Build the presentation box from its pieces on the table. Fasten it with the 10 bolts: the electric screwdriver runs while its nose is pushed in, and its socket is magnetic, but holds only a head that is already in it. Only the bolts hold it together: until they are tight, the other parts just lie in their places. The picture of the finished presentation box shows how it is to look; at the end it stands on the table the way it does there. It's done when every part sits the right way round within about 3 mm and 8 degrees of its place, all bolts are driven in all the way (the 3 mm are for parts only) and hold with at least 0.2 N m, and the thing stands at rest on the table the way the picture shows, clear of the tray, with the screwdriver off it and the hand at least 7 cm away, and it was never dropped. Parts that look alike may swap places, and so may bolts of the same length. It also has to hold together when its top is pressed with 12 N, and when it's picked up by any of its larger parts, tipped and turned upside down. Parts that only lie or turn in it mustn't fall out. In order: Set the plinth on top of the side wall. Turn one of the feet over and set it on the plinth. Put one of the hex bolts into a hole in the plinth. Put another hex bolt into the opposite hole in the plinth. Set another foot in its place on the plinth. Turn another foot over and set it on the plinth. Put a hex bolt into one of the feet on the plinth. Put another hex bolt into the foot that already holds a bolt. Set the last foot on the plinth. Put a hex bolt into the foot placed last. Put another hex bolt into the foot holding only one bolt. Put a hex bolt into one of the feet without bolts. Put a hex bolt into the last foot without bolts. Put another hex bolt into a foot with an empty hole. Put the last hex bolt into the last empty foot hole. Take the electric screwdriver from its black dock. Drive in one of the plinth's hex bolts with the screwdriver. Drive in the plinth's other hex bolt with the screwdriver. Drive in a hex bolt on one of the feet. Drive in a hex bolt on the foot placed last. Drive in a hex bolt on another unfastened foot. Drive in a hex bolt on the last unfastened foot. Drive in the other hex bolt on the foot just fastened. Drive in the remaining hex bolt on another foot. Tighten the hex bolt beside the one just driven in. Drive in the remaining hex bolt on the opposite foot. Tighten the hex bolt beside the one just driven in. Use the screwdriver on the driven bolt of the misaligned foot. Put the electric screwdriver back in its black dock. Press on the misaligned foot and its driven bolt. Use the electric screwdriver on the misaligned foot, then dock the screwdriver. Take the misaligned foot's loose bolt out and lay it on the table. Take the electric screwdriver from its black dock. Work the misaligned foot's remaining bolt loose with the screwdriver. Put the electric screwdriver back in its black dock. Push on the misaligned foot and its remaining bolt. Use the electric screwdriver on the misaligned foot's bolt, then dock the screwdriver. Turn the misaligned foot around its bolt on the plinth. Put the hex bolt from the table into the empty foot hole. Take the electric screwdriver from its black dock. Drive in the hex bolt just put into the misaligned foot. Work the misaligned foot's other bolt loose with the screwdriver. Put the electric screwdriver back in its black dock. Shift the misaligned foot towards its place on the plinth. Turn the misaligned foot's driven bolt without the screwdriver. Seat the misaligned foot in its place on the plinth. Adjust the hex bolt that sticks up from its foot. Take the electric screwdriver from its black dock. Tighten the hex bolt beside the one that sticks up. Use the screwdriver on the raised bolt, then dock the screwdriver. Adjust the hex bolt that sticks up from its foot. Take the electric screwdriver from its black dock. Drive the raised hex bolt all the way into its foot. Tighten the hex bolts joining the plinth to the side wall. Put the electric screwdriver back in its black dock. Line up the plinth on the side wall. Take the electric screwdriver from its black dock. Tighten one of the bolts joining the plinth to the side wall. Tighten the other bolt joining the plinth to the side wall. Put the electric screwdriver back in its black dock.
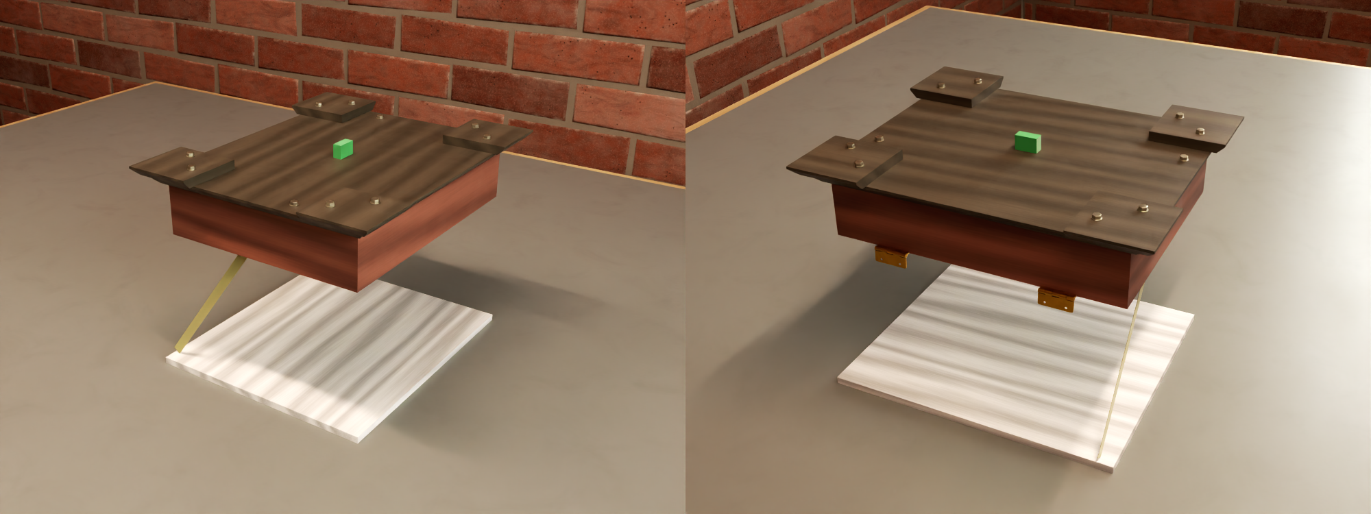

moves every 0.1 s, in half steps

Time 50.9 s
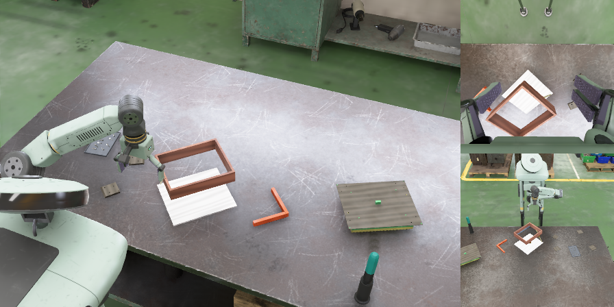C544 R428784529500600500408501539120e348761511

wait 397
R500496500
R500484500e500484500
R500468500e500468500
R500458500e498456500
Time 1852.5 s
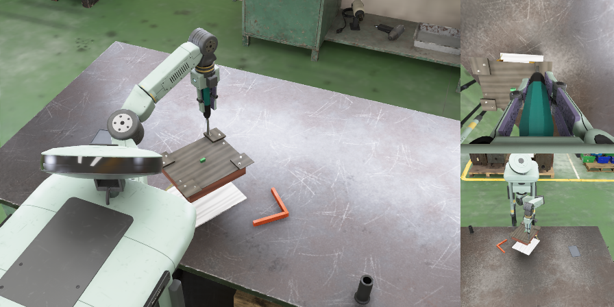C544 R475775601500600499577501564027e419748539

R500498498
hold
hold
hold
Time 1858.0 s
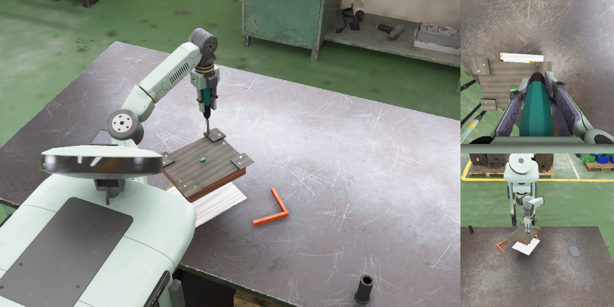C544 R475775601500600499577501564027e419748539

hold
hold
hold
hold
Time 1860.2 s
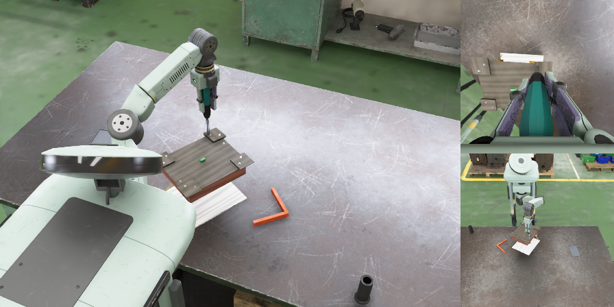C544 R475775601500600499577501564027e419748539

hold
hold
hold
hold
R500498500
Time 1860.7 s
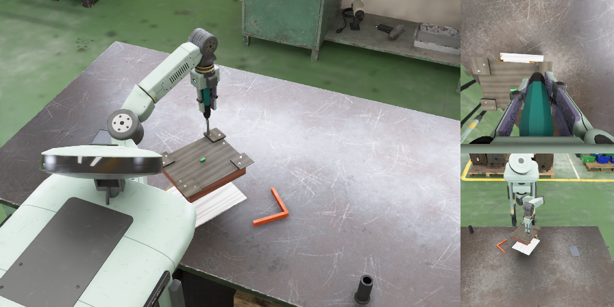C544 R475775601500600499577501564027e419748539

hold
hold
R498498500
hold
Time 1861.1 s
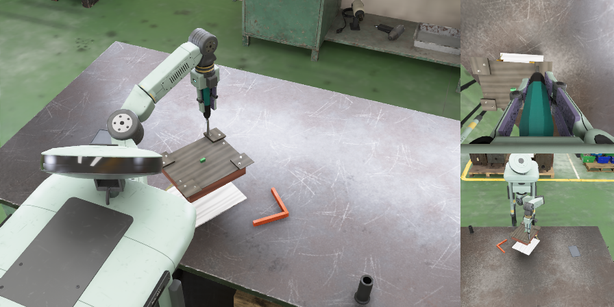C544 R474775601500600499577501563027e419748539

hold
R498496500
R498492500
R498488500
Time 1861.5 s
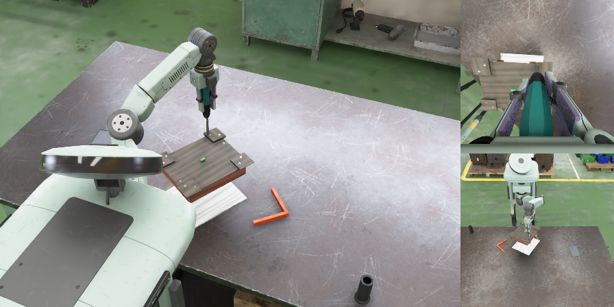C544 R474775601500600499577501564027e419748539

R500486500
R500486500
R500490500
R500492500
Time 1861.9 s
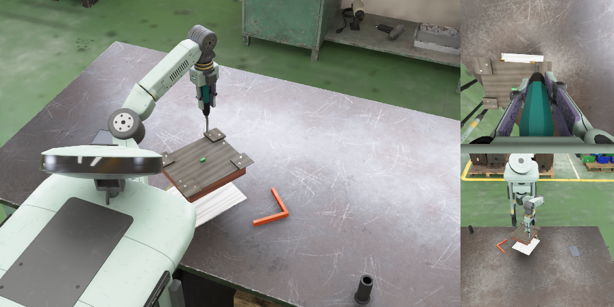C544 R474772601500600499577501563027e420747539

hold
hold
hold
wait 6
R502498500
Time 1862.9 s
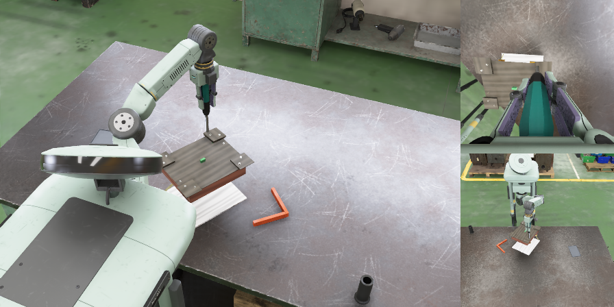C544 R474772602500600499577501564027e420747539

R506498497
R511498492
R512498490
R514498489
